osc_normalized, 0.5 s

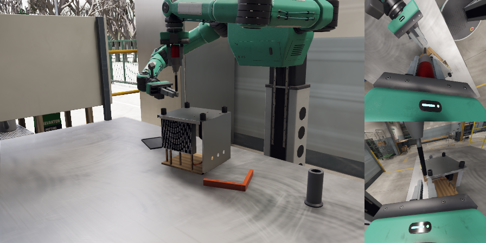R 478 -167 227, 0 98 -18, 100 0 1, 14. L 481 -146 356, 0 0 -100, -69 72 0, 34. Camera 1343 864 438, -64 -73 -24, -75 67 -3

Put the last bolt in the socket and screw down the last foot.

[0.045, -0.061, 0.019, 0.000, 0.002, 0.027, 0.75, 0.415, 0.272, 0.000, 0.000, 0.000, 0.000, 0.56]
